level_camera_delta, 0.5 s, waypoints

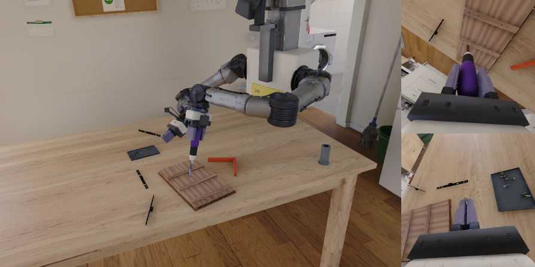R -196 655 1330, -73 47 -50, -49 16 86, 2. L -45 549 1120, -20 93 -29, 75 34 57, 35. Base. Camera 763, -2 43 90, 100 4 0

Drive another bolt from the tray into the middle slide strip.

R536485475505470552502 L500499500500500500467 B500500500
